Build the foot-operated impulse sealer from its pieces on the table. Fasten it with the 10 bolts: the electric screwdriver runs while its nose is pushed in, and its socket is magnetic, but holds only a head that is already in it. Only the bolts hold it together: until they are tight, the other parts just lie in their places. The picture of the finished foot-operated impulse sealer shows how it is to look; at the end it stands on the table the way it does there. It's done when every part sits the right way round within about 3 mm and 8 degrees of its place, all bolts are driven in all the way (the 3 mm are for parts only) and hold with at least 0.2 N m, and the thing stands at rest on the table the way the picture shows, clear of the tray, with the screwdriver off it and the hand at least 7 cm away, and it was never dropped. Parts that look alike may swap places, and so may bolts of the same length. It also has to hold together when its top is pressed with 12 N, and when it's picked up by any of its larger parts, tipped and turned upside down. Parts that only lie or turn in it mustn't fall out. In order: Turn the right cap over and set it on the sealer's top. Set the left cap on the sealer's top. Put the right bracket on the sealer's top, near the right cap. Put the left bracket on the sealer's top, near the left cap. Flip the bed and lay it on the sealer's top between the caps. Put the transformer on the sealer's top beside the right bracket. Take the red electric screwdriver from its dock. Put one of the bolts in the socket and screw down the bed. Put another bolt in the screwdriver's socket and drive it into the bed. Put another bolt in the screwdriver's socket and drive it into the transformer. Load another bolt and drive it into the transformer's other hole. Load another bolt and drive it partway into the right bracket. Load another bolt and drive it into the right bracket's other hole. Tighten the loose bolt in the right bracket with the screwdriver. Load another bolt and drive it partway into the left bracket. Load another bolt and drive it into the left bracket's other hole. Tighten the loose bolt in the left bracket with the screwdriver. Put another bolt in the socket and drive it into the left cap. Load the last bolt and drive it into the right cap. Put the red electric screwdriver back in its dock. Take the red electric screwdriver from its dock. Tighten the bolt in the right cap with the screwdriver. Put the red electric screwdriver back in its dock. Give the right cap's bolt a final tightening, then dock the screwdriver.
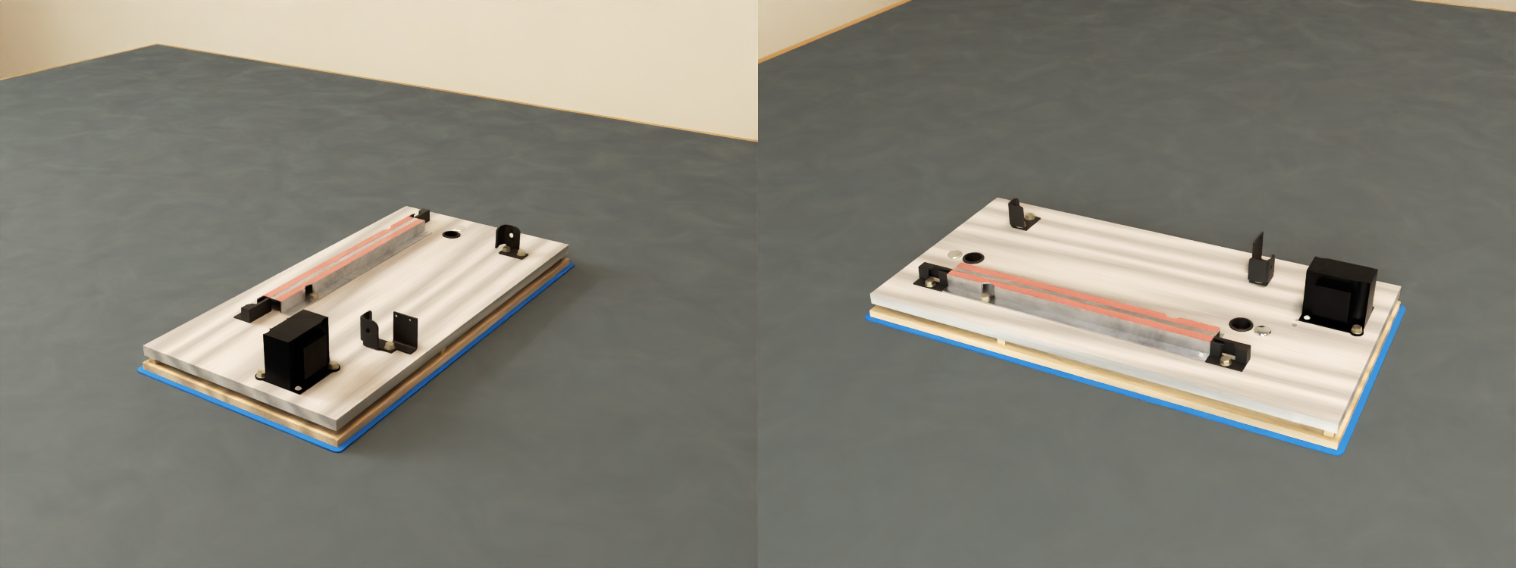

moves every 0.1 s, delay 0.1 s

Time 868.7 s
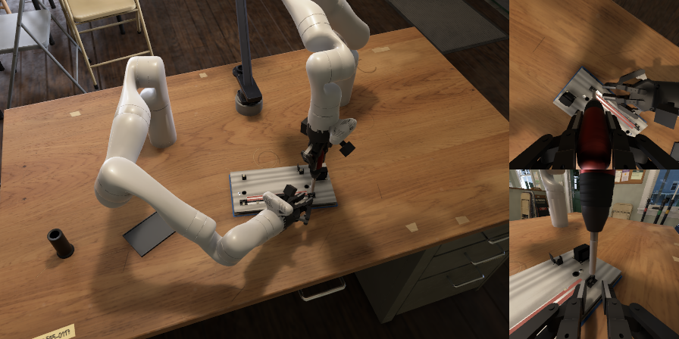C551 R538764440566532568574492433022e418704409 L539734447502600497432499427032e522629520

L501508500
L501505499
L500503500
hold
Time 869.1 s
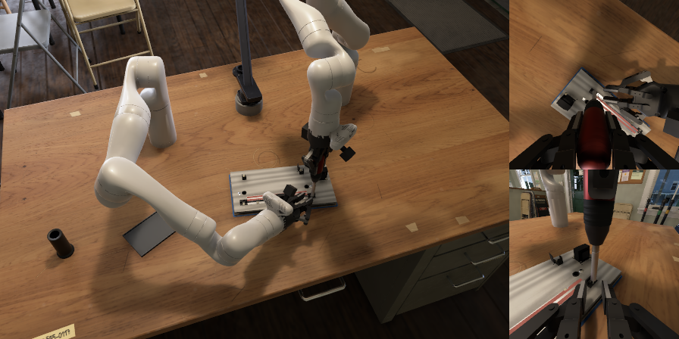C551 R538764440566532568574492433022e418704409 L540738447502600497432499427032e521630519

L501500501
hold
L499499501
L497500501
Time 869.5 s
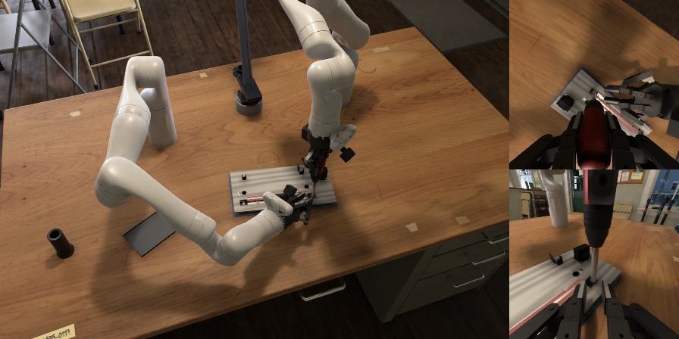C551 R538764440566532568574492433022e418704409 L540739447502600497432499427032e521630519

L497500499
L499500498
L502499498
L503499499
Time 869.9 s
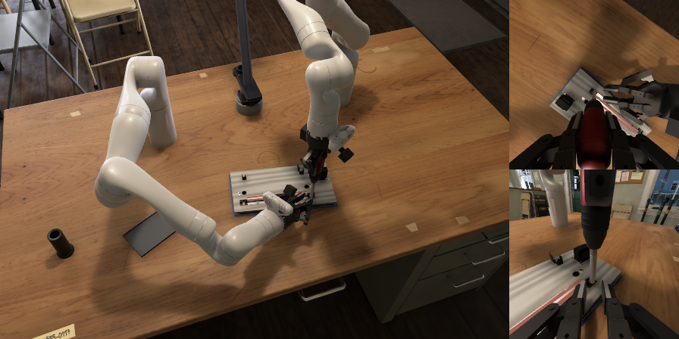C551 R538764440566532568574492433022e418704409 L539739447502600497432499427032e521631519

L502499501
L500499502e497501502
L498499502
hold
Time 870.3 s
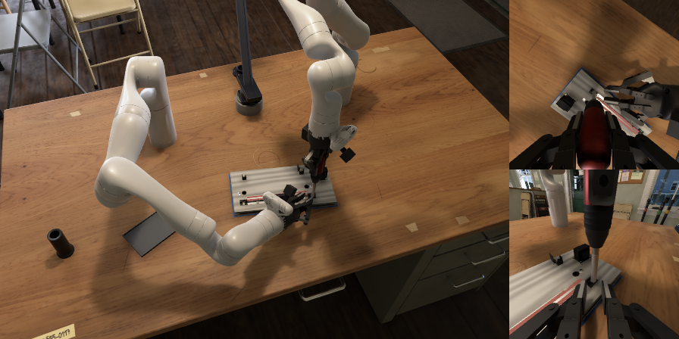C551 R538764440566532568574492433022e418704409 L540739447502600497432499427032e521631519

L499500499
hold
hold
hold
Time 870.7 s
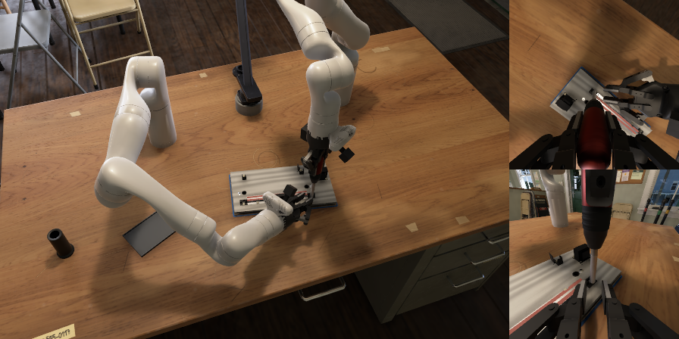C551 R538764440566532568574492433022e418704409 L539739447502600497432499427032e520631519

hold
L500500500
L499500500
hold
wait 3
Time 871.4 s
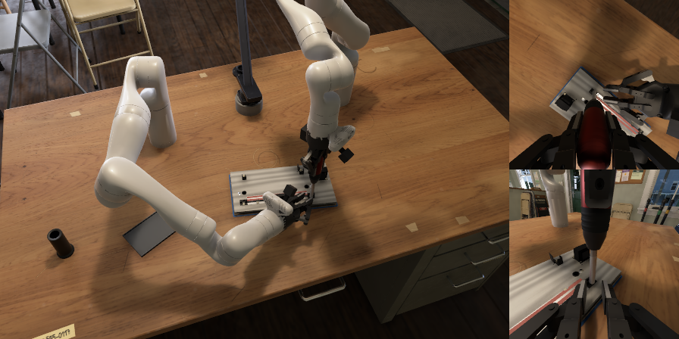C551 R538764440566532568574492433022e418704409 L539739447502600497432499427032e520631519

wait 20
L500499499
L501499499
L502500501
L501500502
L499500502
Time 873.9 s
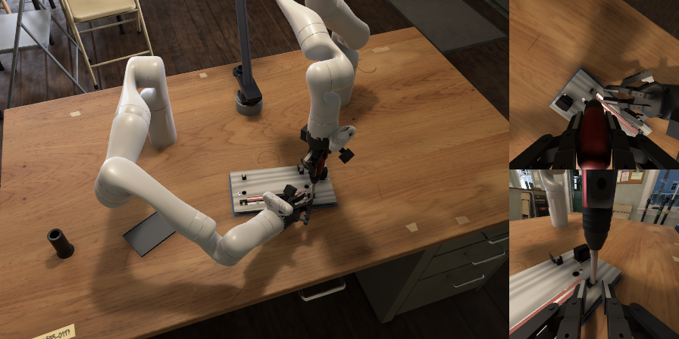C551 R538764440566532568574492433022e418704409 L539739447502600497432499427032e520631519

L497500500
L498500498
hold
L501500498
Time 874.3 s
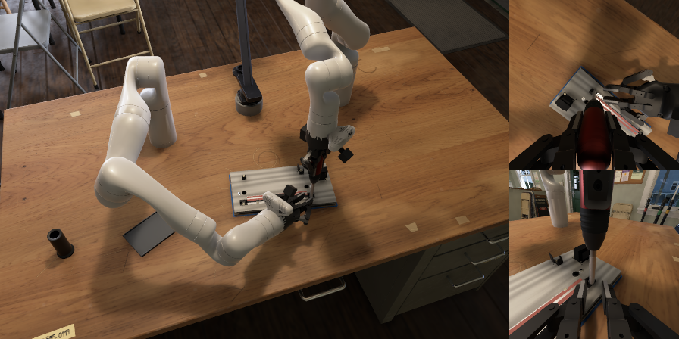C551 R538764440566532568574492433022e418704409 L539740447502600497432499427032e520631519

L502500499
L502500501
L501500502
L499500502
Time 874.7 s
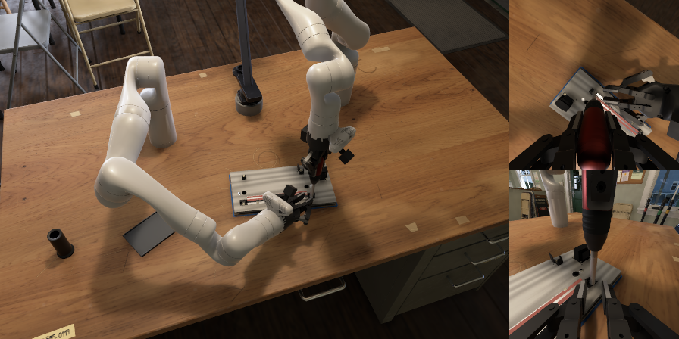C551 R538764440566532568574492433022e418704409 L539740447501600497432499427032e520631518

hold
L499500500
L500501499
hold
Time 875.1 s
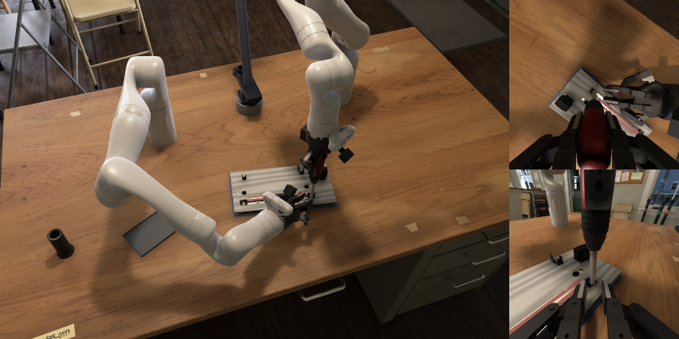C551 R538764440566532568574492433022e418704409 L539740447502600497432499427032e520631519

L501502500
L501504501
L500505501
L500505501
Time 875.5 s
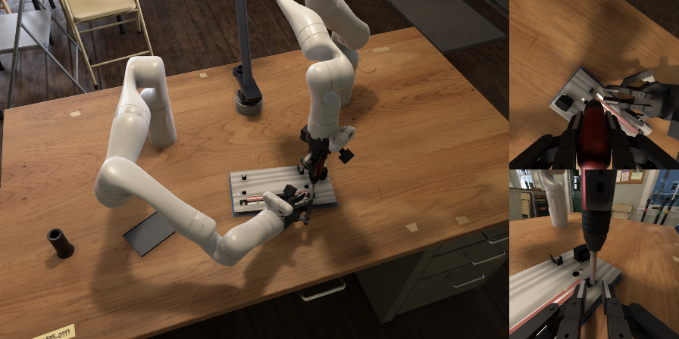C551 R538764440566532568574492433022e418704409 L539740447502600497432499427032e520631518

hold
L500504500
hold
L501504500
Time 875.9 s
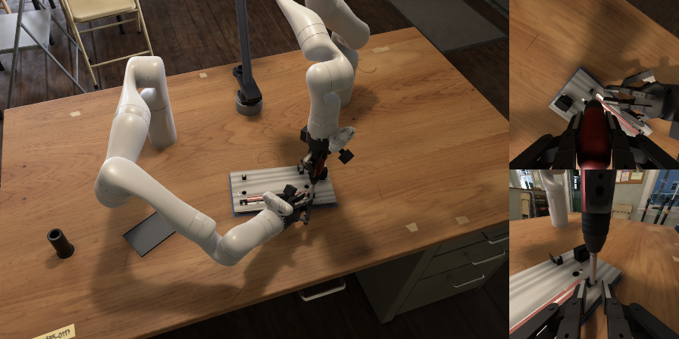C551 R538764440566532568574492433022e418704409 L539740447502600497432499427032e520631518

hold
L500504501
hold
L499504500
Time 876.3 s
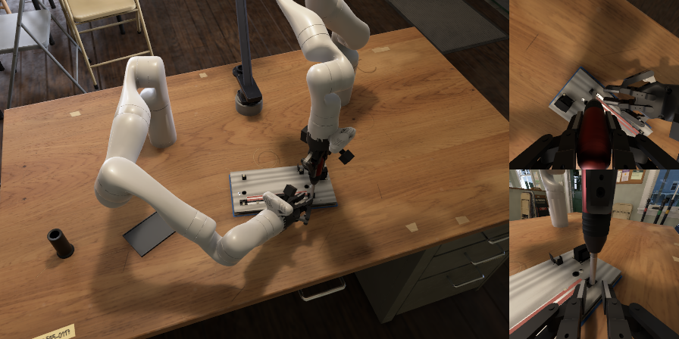C551 R538764440566532568574492433022e418704409 L539740447502600497432499427032e520631518

hold
hold
hold
L500502500
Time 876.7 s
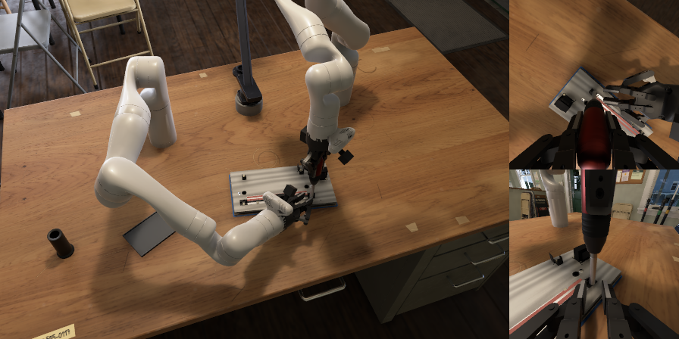C551 R538764440566532568574492433022e418704409 L539741447502600497432500427032e520632518

L500501501
L500499501
hold
L500500500
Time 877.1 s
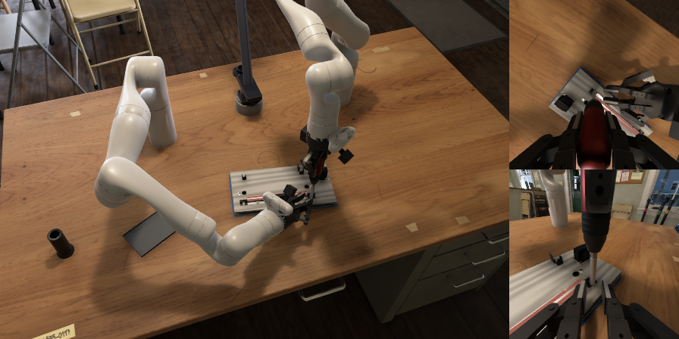C551 R538764440566532568574492433022e418704409 L539740447502600497432499427032e520631519

hold
hold
hold
hold
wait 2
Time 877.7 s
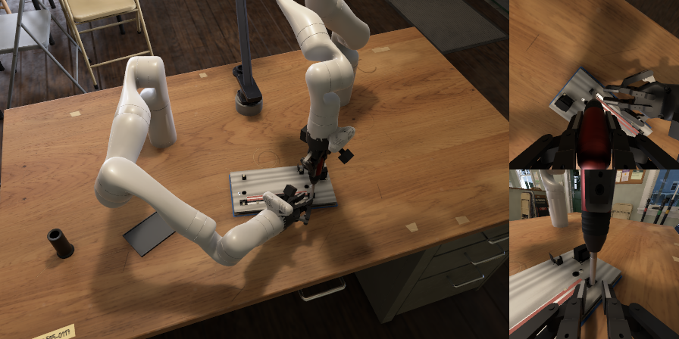C551 R538764440566532568574492433022e418704409 L539740447502600497432499427032e520631519

hold
hold
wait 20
R501500501
R502500502
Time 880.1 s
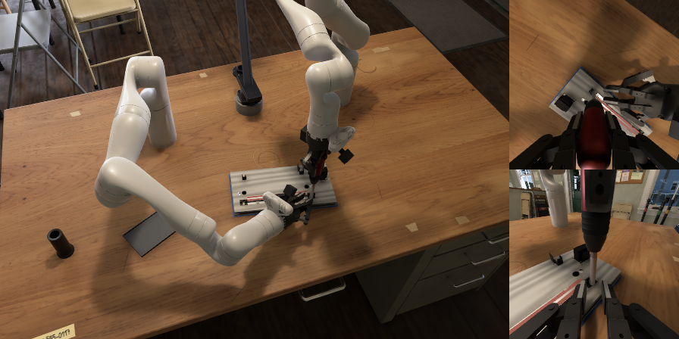C551 R538764440566532568574492433022e418704409 L539740447502600497432499427032e520631519

R504501505500499500500
R505501506
R506502507
R506501507
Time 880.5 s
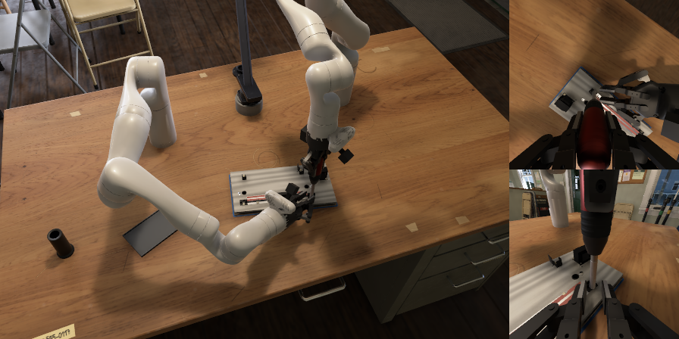C551 R539765442565532569574492433022e420704409 L539740447502600497432499427032e520631519

R506501509
R505502508
R504503505
R503502503
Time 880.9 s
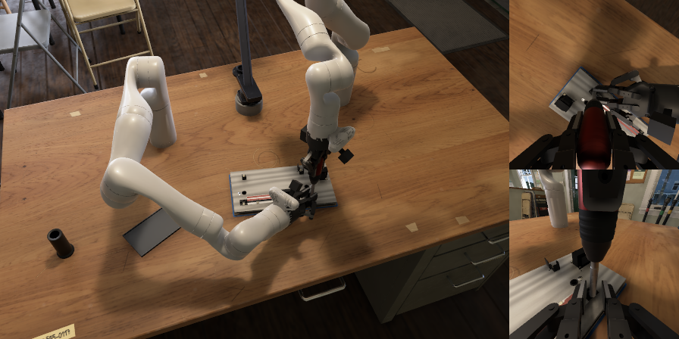C551 R542766445565532569574492433022e422704409 L539740447502600497432499427032e520631519

R502502502
hold
R501502501 L500502500
R501503500 L500504500
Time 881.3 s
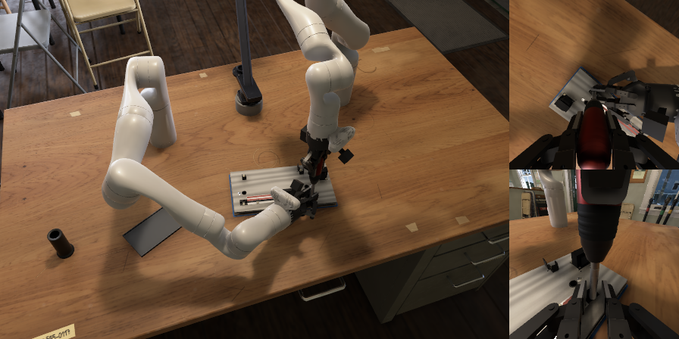C551 R543766446565532569574492433022e422705409 L539740447502600497432499427032e520631519

R501504500 L500506501
R500503500 L500506501
R500504501 L500506501
R500505501
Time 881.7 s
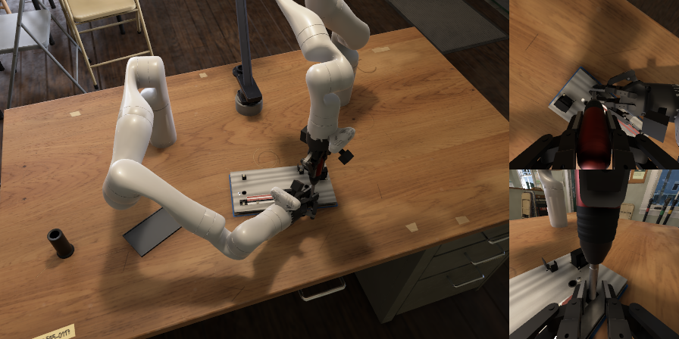C551 R543767446565532569574492433022e423705409 L539741447502600497432499427032e520631518

hold
L499505500
hold
hold
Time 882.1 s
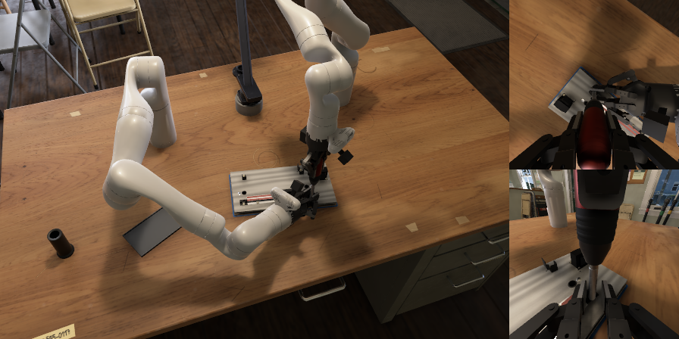C551 R543767446565531569574492433022e423706409 L539741447502600497432499427032e520632518

L500505500
hold
hold
L500505501
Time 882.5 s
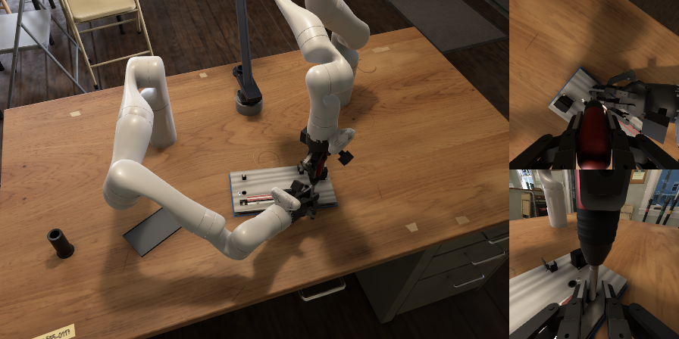C551 R543767446565531569574492433022e423706409 L539741447502600498432500427032e520632518

hold
L500505501
hold
hold
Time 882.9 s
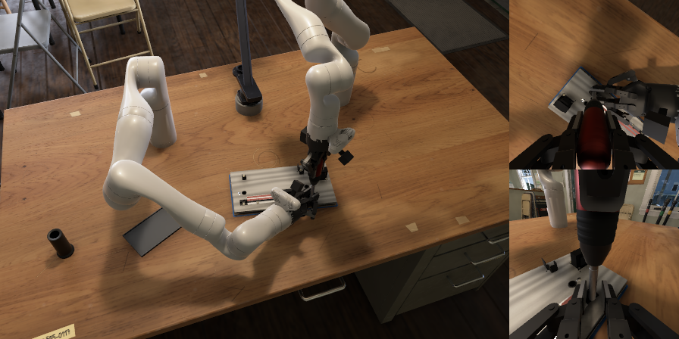C551 R543767446565531569574492433022e423706409 L539741447502600497433499426032e520632518

hold
L500505501
hold
hold
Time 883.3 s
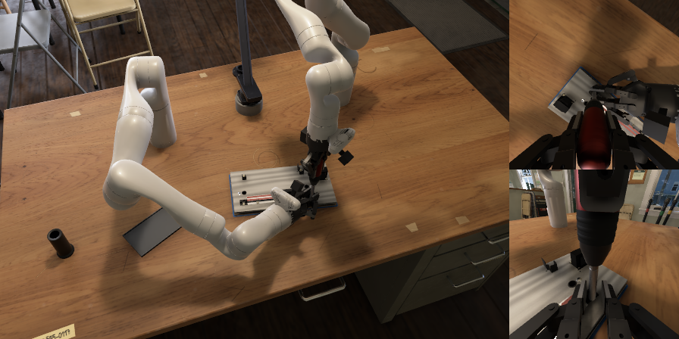C551 R543767446565531569574492433022e423706409 L539741447502600497432499427032e520632518

hold
hold
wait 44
L500504501
R499503500 L500503501
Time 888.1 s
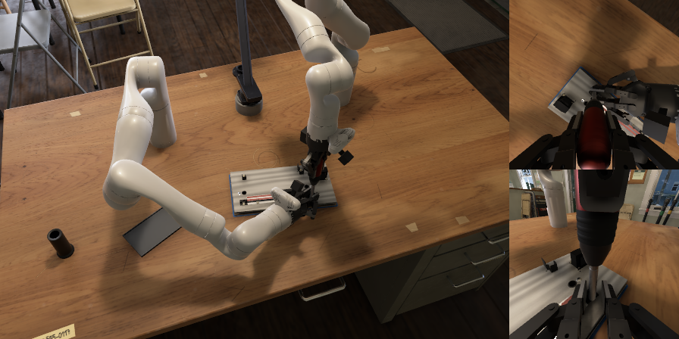C551 R543767446565531569574492433022e423706409 L539741447502600497432499427032e520632518

R499501499 L500500501
R498499498 L500497501
R495496494 L499492500
R491494490 L499487500500499500500
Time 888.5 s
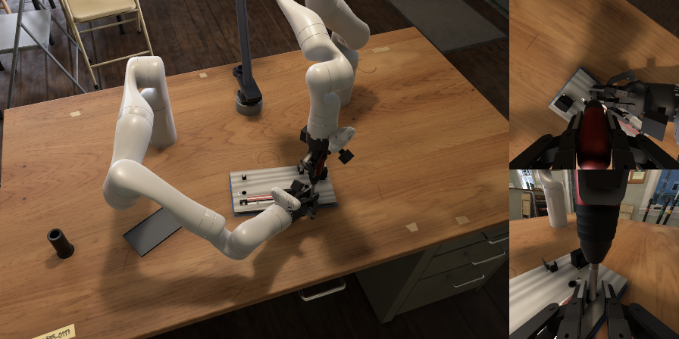C551 R543767446565532569574492433022e423705409 L539740447502600497432499427032e520631519

R488490487500500499500 L499479500500496500500e500497505
R485487485502500498500 L499477499500493500500
R483480484505500496500 L498478499501489500500
R483473485507502494536 L498479499501485500500
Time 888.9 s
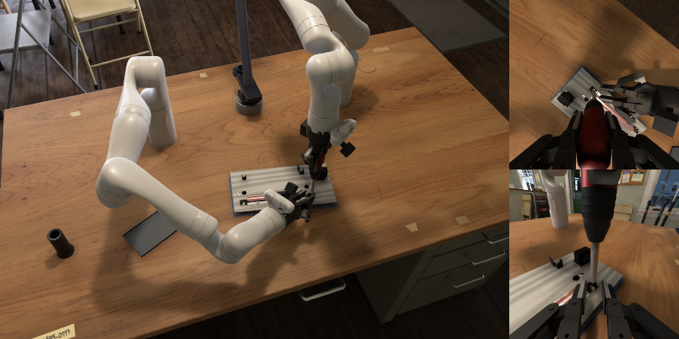C551 R538763441566530569574492433022e418704409 L539734447502600497436499423032e520630521

R483465488509505493500 L498480499500483500500
R482458491510508493535 L498481498500482500500
R481456494509511494500 L496481497500482500500
R481456495507513495500 L494483497501482500500
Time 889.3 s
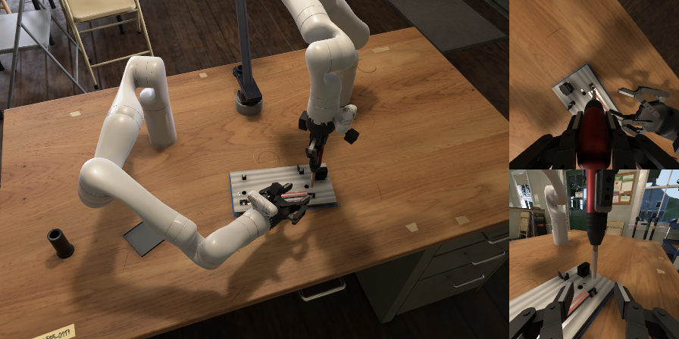C551 R530748435573515567568493427061e405705411 L538725445503600497457499410032e520629522

R480458496505515497500 L493484496500482500500
R480460498504515498500 L493484496500482500500e494507497
R481464500502514499500 L491484496500482500500
R484472502501514499500 L490486495501482500500
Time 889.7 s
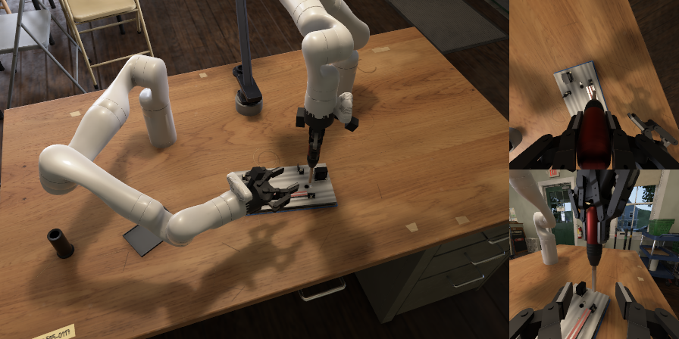C551 R522730434586507551552497414061e383698417 L536718443504600498483499401032e518631521

R488481504501513500500 L490491495500482500500
R491489504500511500500 L491495494500481500500
R494494504500509500500 L491500496500483501500
R496499504500507500500 L493505496500485500500
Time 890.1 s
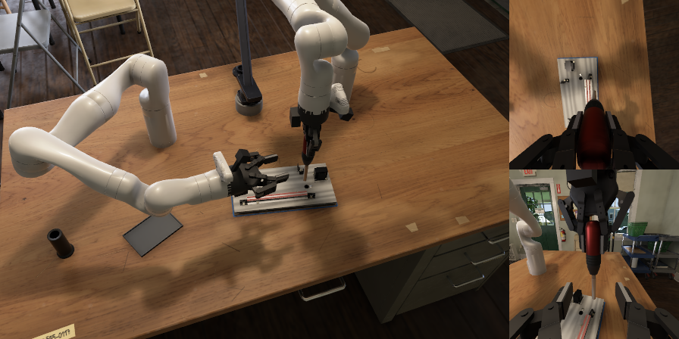C551 R516721435594506535535497406061e368693425 L532714441504600499511499401032e516634520

R498501503500504500500 L496506498500489500500
L497505499500493500500
L499503499500496500500
hold
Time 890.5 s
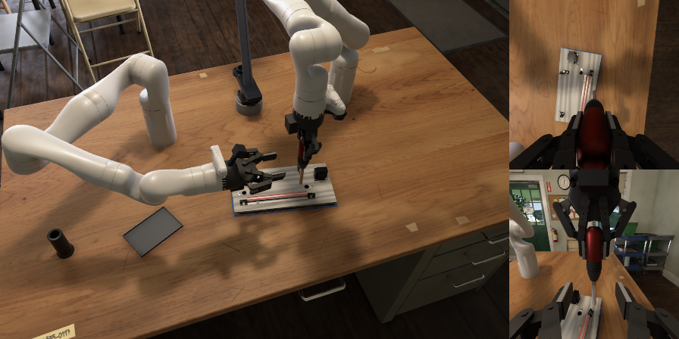C551 R515721436596507528528497404061e363694427 L530716439504600500528499404032e514637518

hold
hold
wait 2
R502500501
R505500502
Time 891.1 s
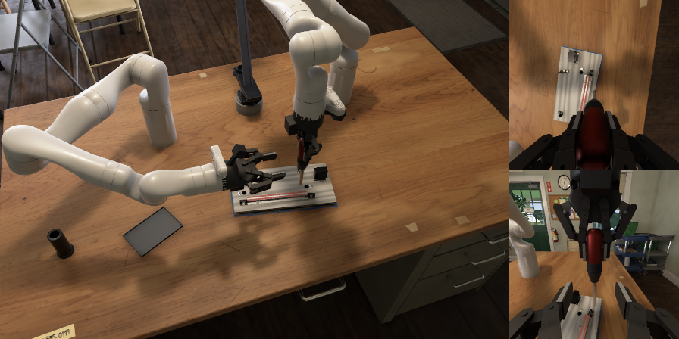C551 R515721436596507528528497404061e363694427 L530717439504600500529499404032e513637518

R511500505
R519501507
R524502508
R527503509
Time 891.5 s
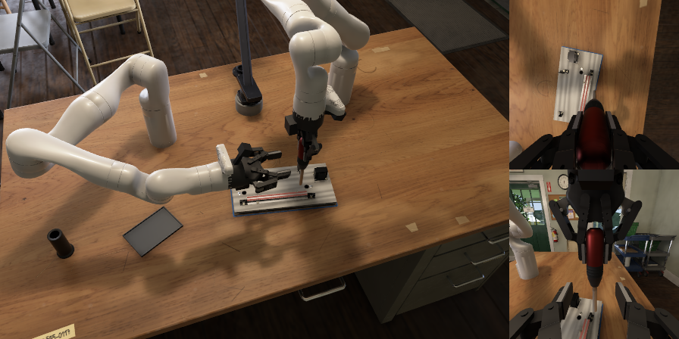C551 R520721437596507528529497404061e367696425 L530717439504600500529499404032e513637518

R526503508
R521502508
R514501504
R508501503
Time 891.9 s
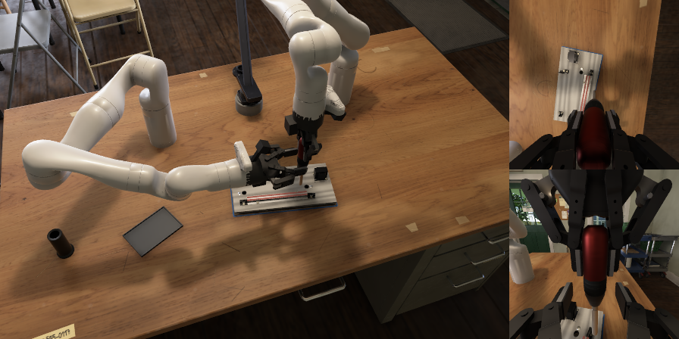C551 R531722441596507529529497404061e377700419 L530716439504600500529499404032e513637518

R504500501
R502500501
hold
hold
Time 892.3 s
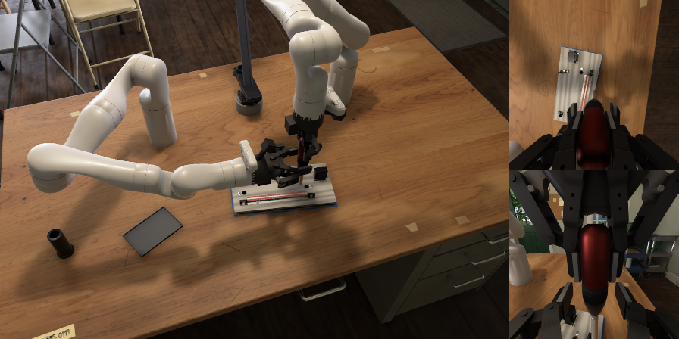C551 R533723441596506528529497404061e379701418 L530717439504600500529499404032e513637518

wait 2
R499500500500500500460
R500500500500500500460
R500500500500500500460
R500500500500500500460
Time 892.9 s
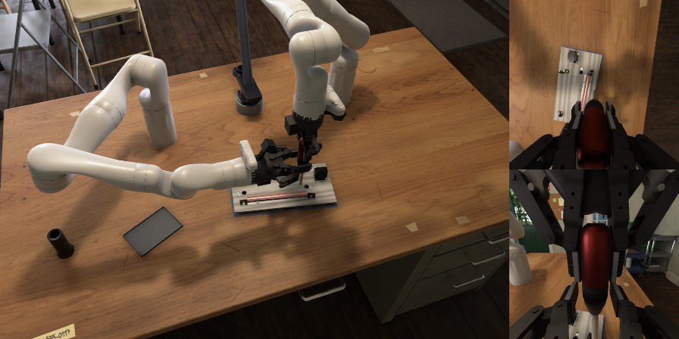C551 R533723441596507528529497404035e379701418 L530717439504600500529499404032e513637518

R500500501500500500468
L500500500
hold
hold
R500499501
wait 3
L500500499500499500528
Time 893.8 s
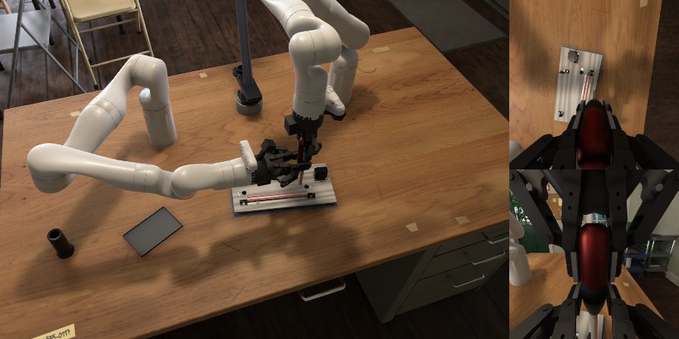C551 R533723441596506528528497404032e379701418 L530717439504600500529499404032e513637518

hold
hold
hold
L500501501500500500500
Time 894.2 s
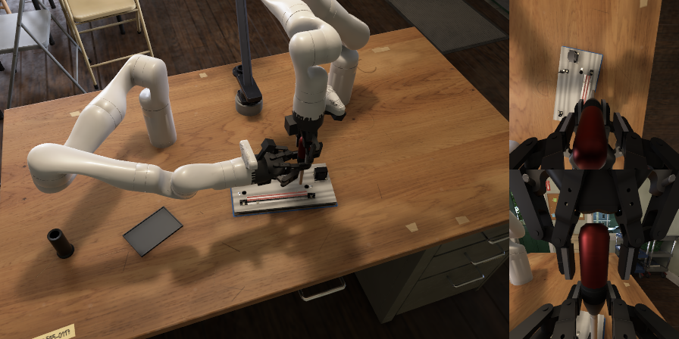C551 R533723442596507529529497404032e379701418 L530716439504600500530499405061e513637518

hold
hold
hold
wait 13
L500497500
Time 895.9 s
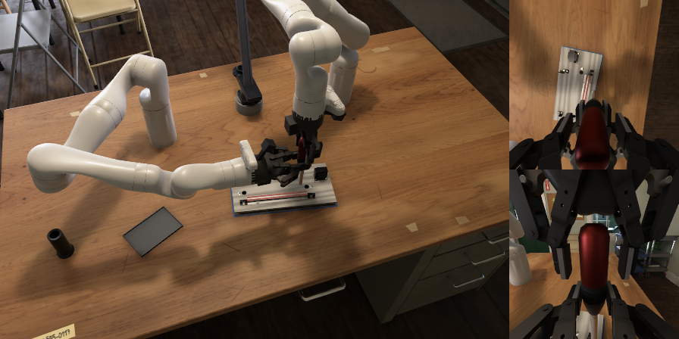C551 R533723442596507528528497404032e379701418 L530717439504600500530499404060e513637518

L500493500
L501486501
L501478501e505495501
L501469501
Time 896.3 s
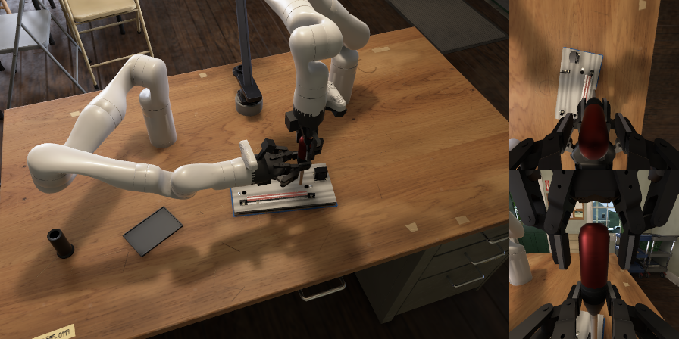C551 R533723442596507528528497404032e379701418 L530712439504600500530499405060e514636518

L502464502500502500500
R497499499 L507464502500504500500
R492499497500502500500 L512471504501507500500
R483499494500504500500 L519482508501511501500
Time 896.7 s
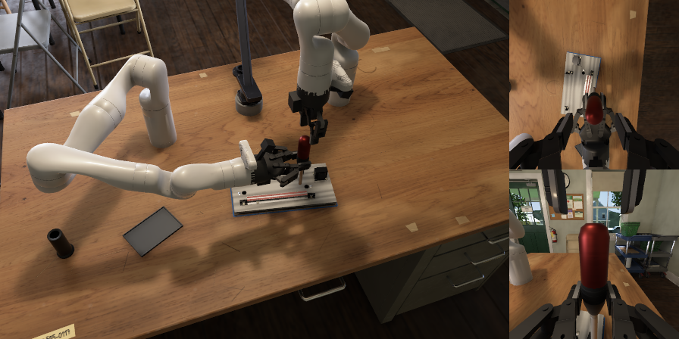C551 R532723441596507528528497404032e378701419 L532698440504600499526498403060e519632519

R473498493500505500500 L525495512500515501500e518480513
R463498491500506500500 L530506514500517500500e522476518
R456498490500507500500 L531514516500519500500e525475519
R452497489500509500500 L532519517500519500500
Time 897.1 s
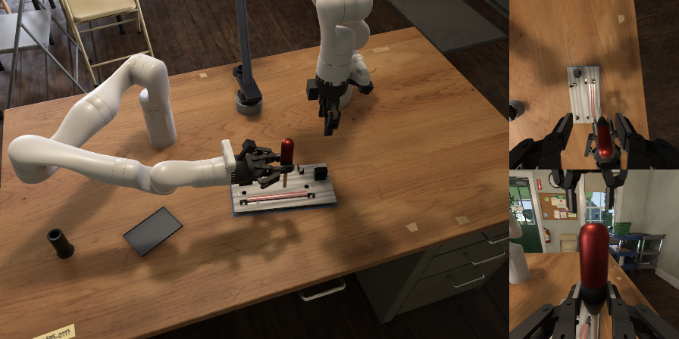C551 R519722438598507520520497402032e366701425 L542697446503600499503499400060e527624523

R450495488500509501500 L532521517500519500500
R450494488500509501500 L531522517500519500500
R449496487500509500500e456486548 L532522517500519499500
R449497488500508500500 L532523516500519499500
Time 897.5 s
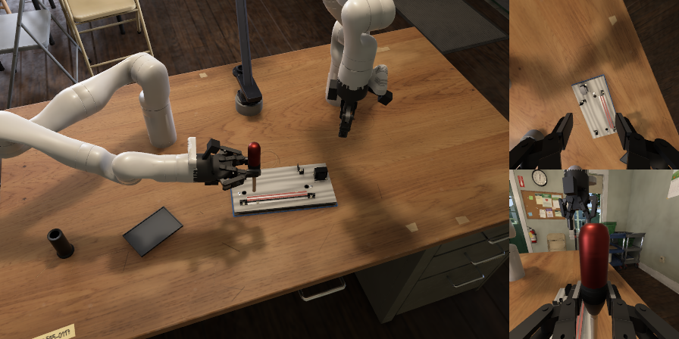C551 R497720433600507506506497400032e344697443 L556706454502600499475500403060e536616529

R449497487500508500500 L531523515500519500500
R449496487500509500500 L532523515499519500500
R449496487500509500500 L530523516499519500500
R449496488500509500500 L530523516500518500500
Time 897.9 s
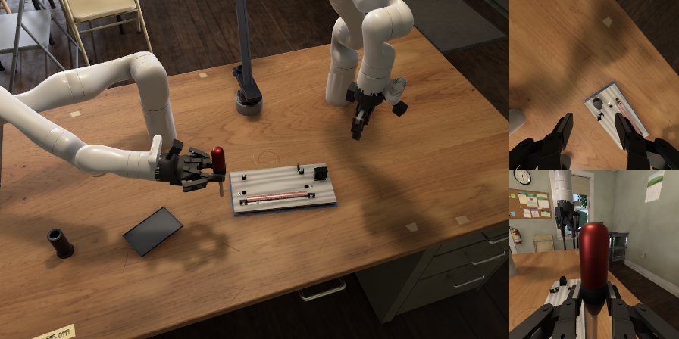C551 R475719428599507492492497400032e329692466 L569716461501600499448500415060e544612531

R448496487500509500500 L531523515500518500500e526492501
R447497487501509500500 L532523515499519500500e533491502
R447498488501509500500 L532522515499519500500e535491503
R448499488500509500500 L532522516499519500500e533494501
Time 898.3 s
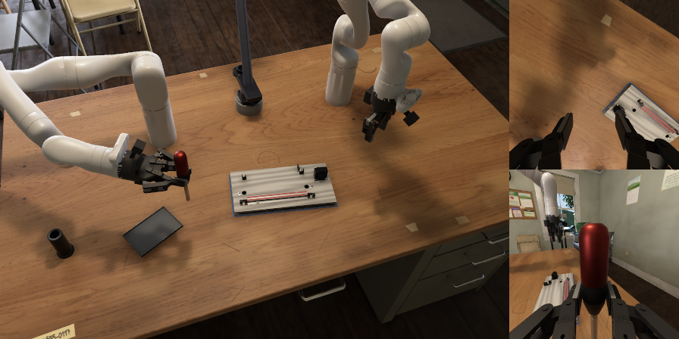C551 R452718424597508479479498402032e320688490 L583727468500600499426499433060e555609531

R449500487500509500500 L533521515499518500500e531496500
R450500487500509500500 L532519514500517500500e530497499
R450499486500509500500 L530516513500516500500
R449498486500509500500 L526513511499514500500
